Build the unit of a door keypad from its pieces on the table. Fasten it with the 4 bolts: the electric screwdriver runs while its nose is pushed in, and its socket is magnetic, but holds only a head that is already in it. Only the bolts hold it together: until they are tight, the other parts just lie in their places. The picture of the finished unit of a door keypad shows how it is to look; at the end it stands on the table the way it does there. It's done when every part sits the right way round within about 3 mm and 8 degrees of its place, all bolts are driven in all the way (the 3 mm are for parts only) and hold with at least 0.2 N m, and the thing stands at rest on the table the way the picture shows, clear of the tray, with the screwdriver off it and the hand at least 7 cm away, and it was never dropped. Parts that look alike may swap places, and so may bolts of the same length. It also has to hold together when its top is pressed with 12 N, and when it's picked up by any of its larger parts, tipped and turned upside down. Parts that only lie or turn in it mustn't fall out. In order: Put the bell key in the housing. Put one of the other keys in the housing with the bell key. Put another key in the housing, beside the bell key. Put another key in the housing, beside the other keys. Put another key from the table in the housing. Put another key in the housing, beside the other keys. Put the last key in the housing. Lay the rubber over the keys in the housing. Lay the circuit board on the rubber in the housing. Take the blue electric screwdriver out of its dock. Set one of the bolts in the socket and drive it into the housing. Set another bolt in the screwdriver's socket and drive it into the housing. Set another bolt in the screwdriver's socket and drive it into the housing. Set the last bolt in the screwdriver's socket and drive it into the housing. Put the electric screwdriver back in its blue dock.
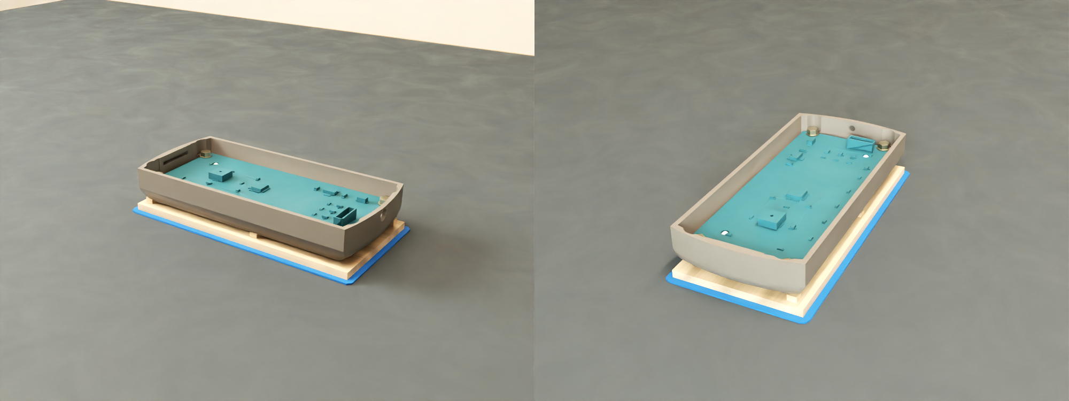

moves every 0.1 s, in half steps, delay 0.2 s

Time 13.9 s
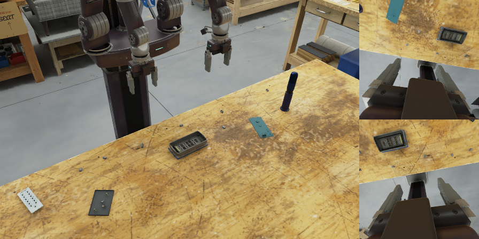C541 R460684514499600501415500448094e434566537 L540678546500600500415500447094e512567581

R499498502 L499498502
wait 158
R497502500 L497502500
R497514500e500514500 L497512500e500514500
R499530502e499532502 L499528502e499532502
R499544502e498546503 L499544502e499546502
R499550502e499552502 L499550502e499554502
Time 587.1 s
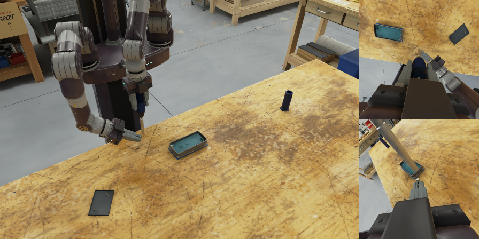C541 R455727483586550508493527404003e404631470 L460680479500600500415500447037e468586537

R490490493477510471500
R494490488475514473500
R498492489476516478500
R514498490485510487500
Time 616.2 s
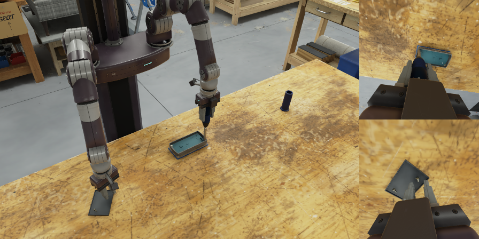C541 R427752431500600501567499574026e416637468 L527716504500600500415500447037e508600536

hold
hold
hold
L499510502
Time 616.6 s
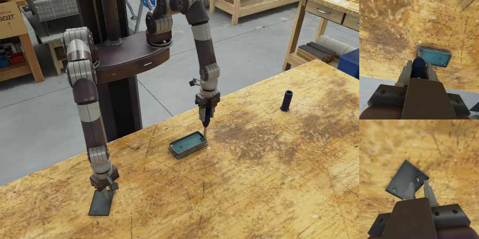C541 R427752431500600501567499574026e416637468 L527716504500600501415500447037e508600536

L499512502
hold
L500510503
hold
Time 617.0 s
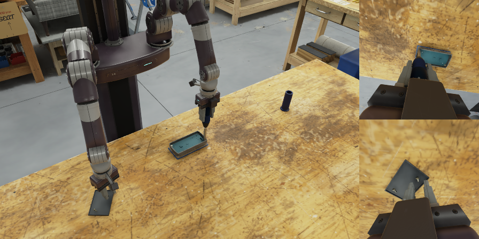C541 R427752431500600501567499574026e416637469 L527717504500600501415501447037e508600535

L500510503
hold
Le496518509
hold
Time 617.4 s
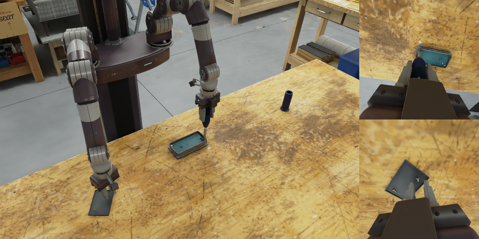C541 R428752431500600501567499574026e416637468 L527717504500600500416500446037e508600536

hold
hold
hold
L500502503
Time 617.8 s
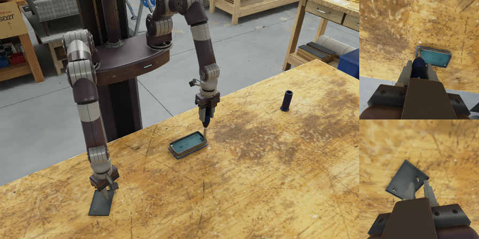C541 R427752431500600501567499574026e416637469 L527717504500600500415500447037e507602537

L499496502
hold
hold
hold
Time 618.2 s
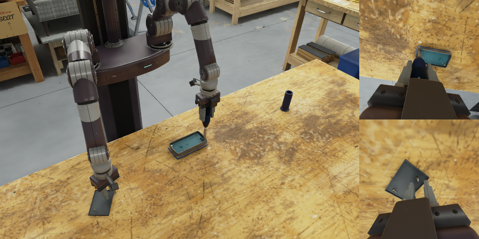C541 R428752431500600501567499574026e416637469 L527716504500600500415500447037e507601537

hold
hold
hold
hold
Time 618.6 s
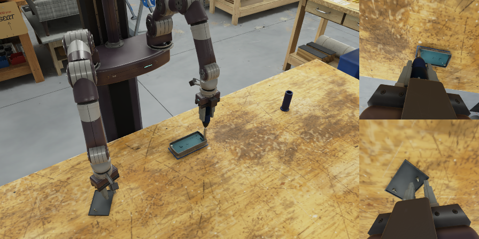C541 R428752431500600501567499574026e416637469 L527716504500600500415500447037e507601538

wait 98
L500506503
L500508503
L499510502
L499510502
L499510502
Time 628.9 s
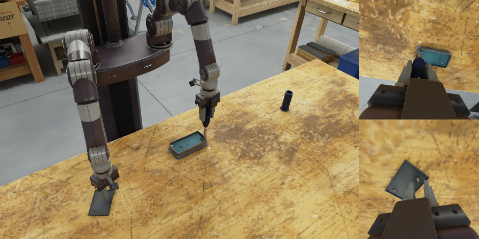C541 R428752431500600501567499574026e416637469 L527716504500600500416500446037e507601537

L499512502497502500500
hold
hold
hold
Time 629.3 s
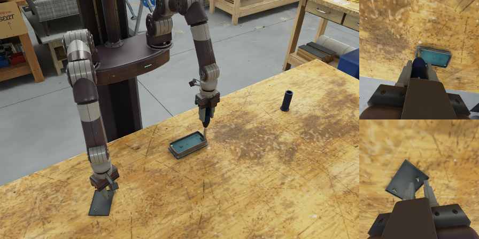C541 R427752431500600501567499574026e416637469 L527717504501600500415501447037e507602537

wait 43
L499508502
L499500502
L499496502
L499496502
L498502503
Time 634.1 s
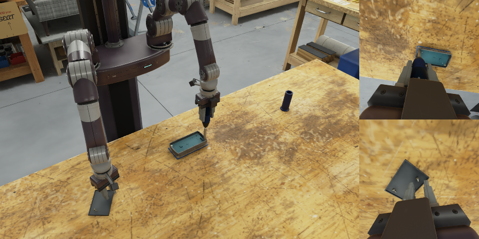C541 R428752431500600501567499574026e416637469 L527716504500600500415500447037e507601537

L498506503
L500510503
L500512503
L499512502
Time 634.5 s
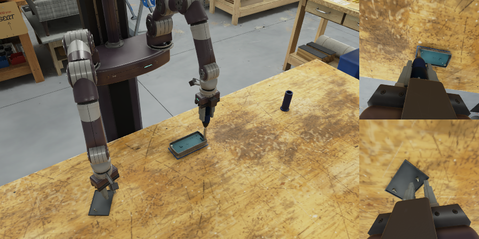C541 R428752431500600501567499574026e416637469 L527716504501600500415500447037e507601538

L499512502
hold
hold
hold
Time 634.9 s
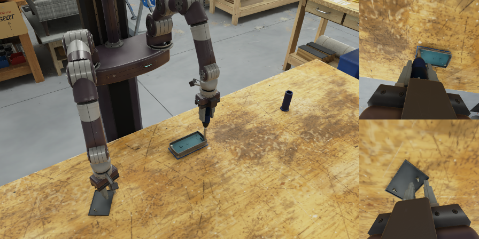C541 R427752431500600501567499574026e416637469 L527717504500600500415500447037e507601537

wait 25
R502498501500500500484
R502500501496504495500
R500504500487508488500
R500504500481510482500
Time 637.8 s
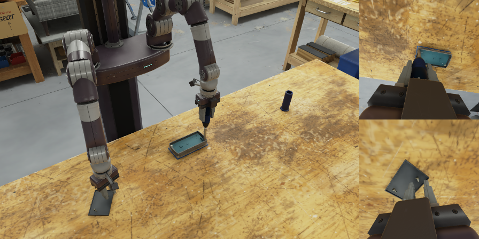C541 R428752431500600501567499574026e416637469 L527717504500600500415500447037e507602537

R500504500481512482500
R498504499485510487500
R498504499489506492500
R500504500493504495500
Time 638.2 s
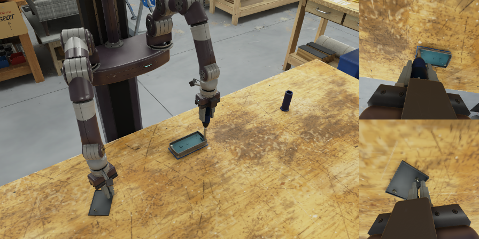C541 R428753431511599489573499569010e413635470 L527717504500600500415500447037e507602537

R500506500
R502506501
R500506500
R500504500
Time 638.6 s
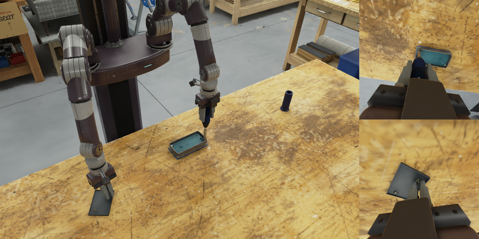C541 R427754430515597483575500566010e411637471 L527717504500600500415500447037e507602537

R502498501 L502498501500500500500
hold
hold
R499498502
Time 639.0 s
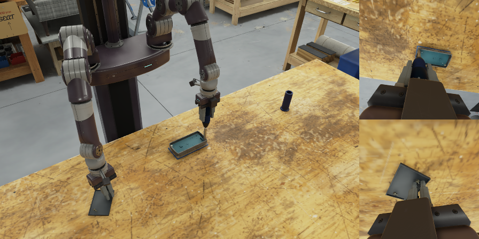C541 R427755430515597484575500566010e411637471 L527717504500600500415500447037e507601537

hold
hold
R500500503500500500490
hold
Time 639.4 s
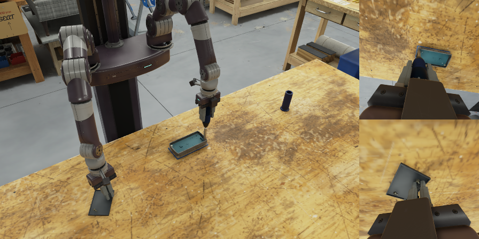C541 R427755430515598484575500566010e411637471 L527716504500600500415500447037e507601537

hold
hold
hold
hold
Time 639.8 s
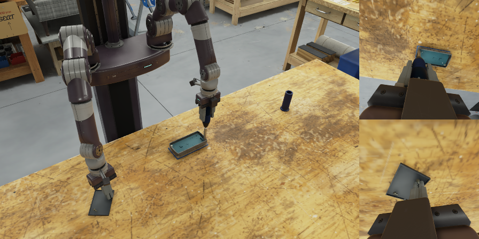C541 R427755430515598484575500566003e411637471 L527716504500600500415500447037e507601537

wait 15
R500498500 L500500503
R499488504510500507500 L500494503
R497476508522498518500 L500486503
R493472513523494524500 L500478503
R491470516515490523500 L499468502
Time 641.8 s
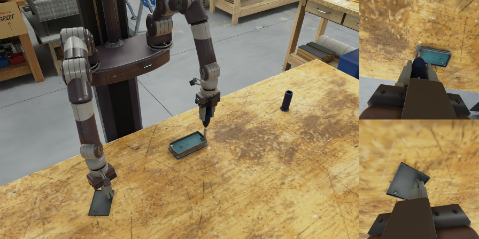C541 R427754431512599489575499566003e412636470 L527716504500600500415500447037e507601538

R493472520503480517500 L488460499
R498476523495470511500 L475450494
R501480523491466509500 L453446483
R502482521491466506500 L431448475
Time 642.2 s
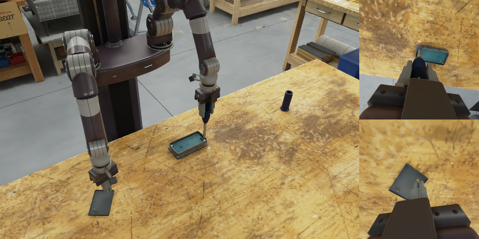C541 R426748434498600496566504575003e416631469 L525709503500600500415500447037e505597540

R500486520495464504500 L419450469
R500488514496462502500 L412452469
R499490512496462502500 L410452468
R501490513496464502500 L410452468
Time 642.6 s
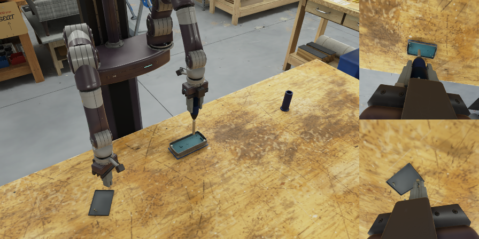C541 R426745438496599490544510589003e418625472 L511698497501600500415501447037e495590541

R501490516497464500500 L411452466499500502500
R503488517497464500500 L413454467
R503488517494464498500 L417456468
R504486518493466495500 L423458470
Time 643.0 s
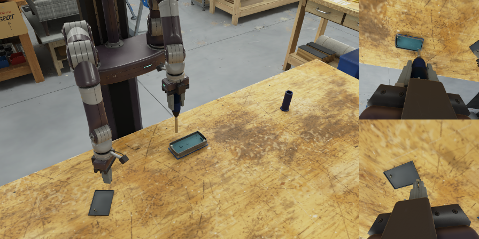C541 R426743440499599487518513598003e418622473 L492689490501600500415501447037e484586542

R510480517487472491500 L437464477
R517474514480480483500 L454474485
R521476512480478486500 L475486497
R523484506484472491500e493496520
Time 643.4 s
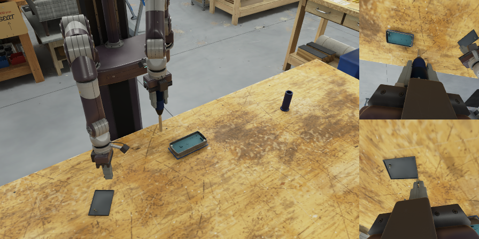C541 R427740442506598481497519598003e416618477 L478682484501600500415501447037e476585542

R523488502488466496500 Le501500498
R523490502490466497500 L502496501
R527488500490464497500
R530492507490464497500
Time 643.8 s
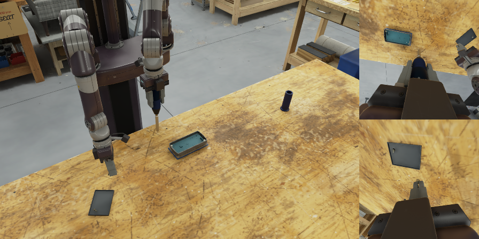C541 R433736443519594471476533592003e414616482 L475680483500600500415500447037e475585542

R532486511490464497500
R533486516490464497500
R533486523490464497500
R529488531491464496500
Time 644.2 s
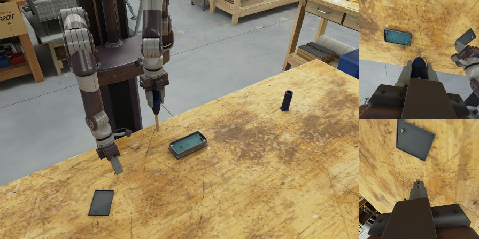C541 R439734444528591471454540579003e415615482 L475680483500600500415500447037e475585541

R529488535491464496500
R526488536488464496500
R523490534488466496500
R522490531488466496500
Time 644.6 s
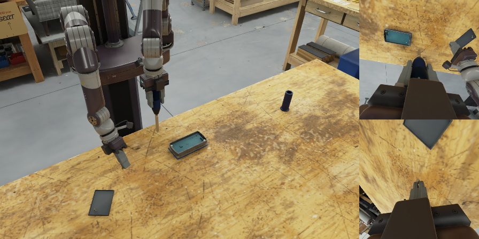C541 R445732450538588473436547561003e416614484 L475680483500600500415500447037e475585541

R522492528488466496500e498504513
R521492530488464496500 Le501502498
R519492531488466496500
R519492531486466495500
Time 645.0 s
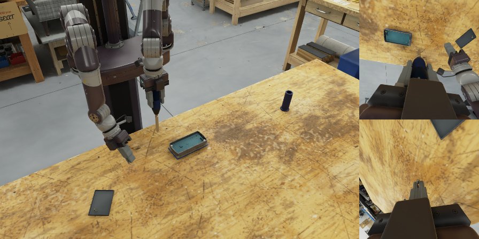C541 R450730456547585475424553538003e416614487 L475681483500600500415500447037e475585542

R517496532485466494500
R518490530484466496500
R517490532484468496500
R517492534484468496500
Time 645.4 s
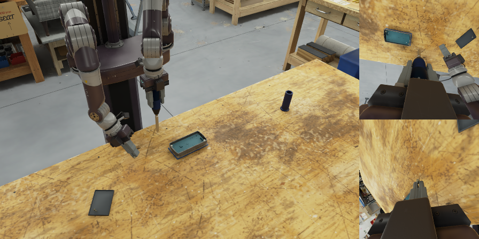C541 R454729463555581480419558511003e416615488 L475680483500600500415500447037e475585541

R518492533483468493500
R517490532483468493500
R515490530480468493500
R516492533480468493500e497510515
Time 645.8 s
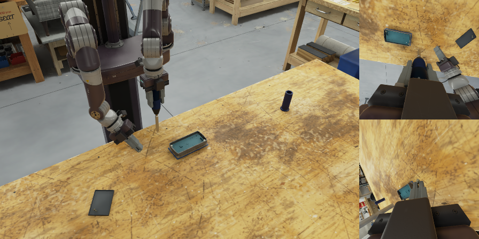C541 R458727469563576484422561484003e416615490 L475680483500600500415500447037e475585541

R516492533479470492500 Le501500498
R516492533480470490500
R515492530479472492500
R515496530477472491500
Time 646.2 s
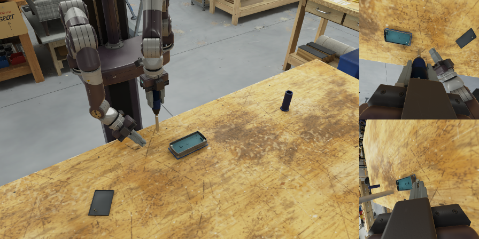C541 R460726475569571488431561461003e415617492 L475680483500600500415500447037e475585542

R512494531475472490500
R509494531475474490500
R509492531475476490500
R511492533475476490500
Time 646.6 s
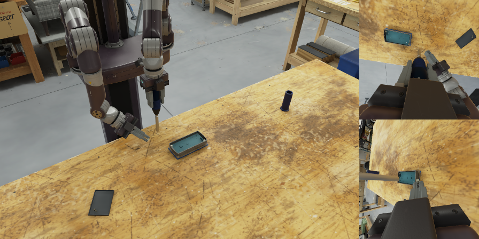C541 R464725482577564492448555435003e416619493 L475680483500600500415500447037e475585541

R511494530474476489500
R510494527472476487500
R509492529472478487500
R507492527471480489500
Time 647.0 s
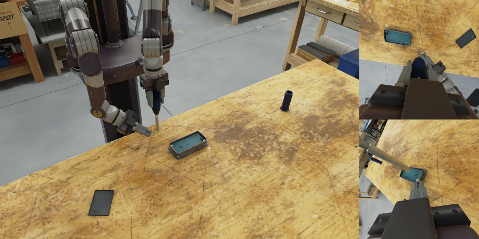C541 R466724488583556495465544417003e415622495 L475680483500600500415500447037e475585541

R507492525469482488500
R508494523469484488500e503522500
R508496520469484488500e507524490
R507496517468486487500
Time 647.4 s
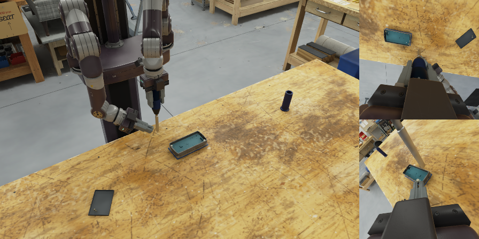C541 R468723493588547496482527405003e415626497 L475680483500600500415500447037e475585541

R511498515469490488500
R516500516473492490500e518524498
R522504514484494496500
R529508508494498498500
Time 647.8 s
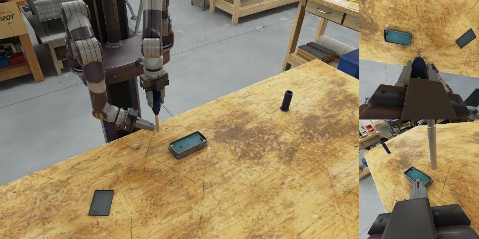C541 R470722495592539495491508401003e417631497 L475680483500600500415500447037e475585542

R521506505
hold
hold
hold
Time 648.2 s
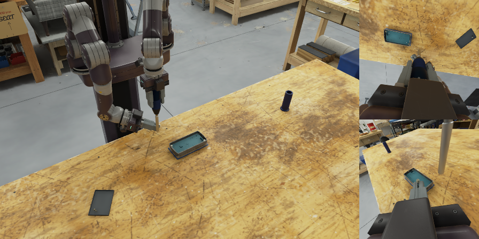C541 R475724497593537495494500400003e422634497 L475680483500600500415500447037e475585541

hold
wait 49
R500498500
R498496489
R497496476
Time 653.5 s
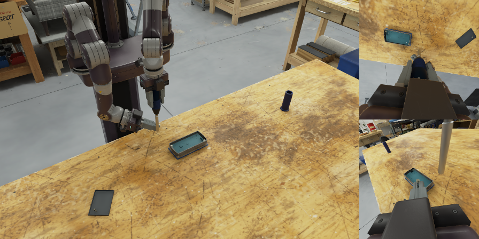C541 R475724497593537495494500400003e422634497 L475680483500600500415500447037e475585541

R496496468
R496496465
R498496469
R499496477
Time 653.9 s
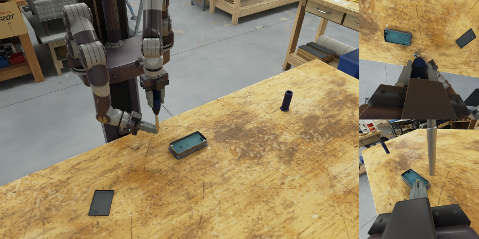C541 R474724491593537495494501400003e420634495 L475680483500600500415500447037e475585541

R499498492
hold
hold
hold
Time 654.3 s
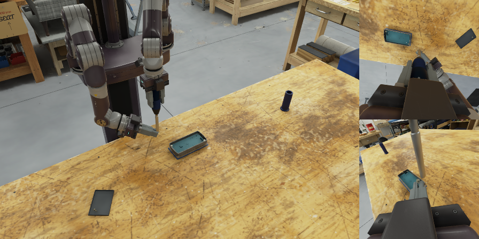C541 R474723487593537495494501400003e418633493 L475680483500600500415500447037e475585541

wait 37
R500498500
R499496494
R501494488
R499494487
R498496489
R499496494
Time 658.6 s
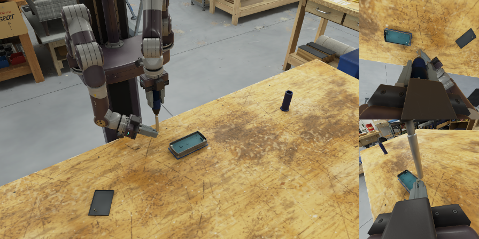C541 R474723485593537495494500400003e418633492 L475680483500600500415500447037e475585541

hold
hold
hold
hold
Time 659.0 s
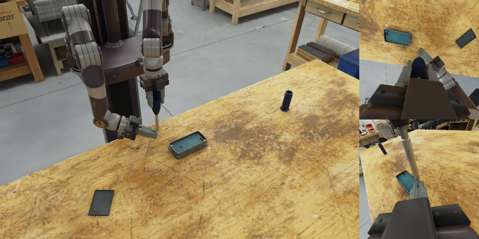C541 R474722484593537495494501400003e417632491 L475680483500600500415500447037e475585541

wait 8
R499496502
R500492500
R502488501
R502486504
R502486504
R503486502
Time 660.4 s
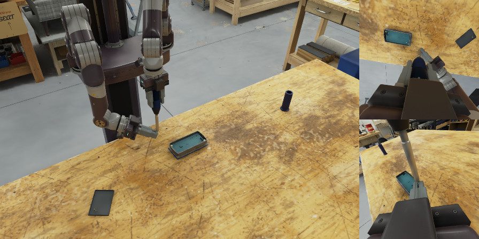C541 R474721483593537495494500400003e417631492 L475680483500600500415500447037e475585541

R502488501
R502484501
R500486503
hold
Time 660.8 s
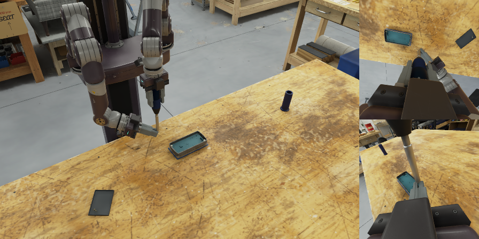C541 R474719483592538495494501400003e417629492 L475680483501600500415500447037e475585542

R500496500
R502502501
R502504501
R500502503
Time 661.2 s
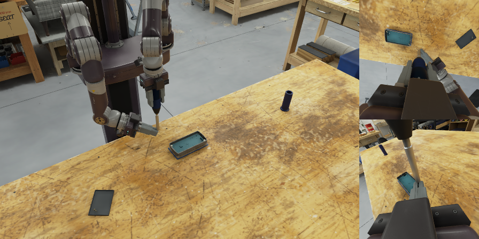C541 R474719484592538495494501400002e417628492 L475679483501600500415501447037e475585542

hold
hold
hold
hold
hold
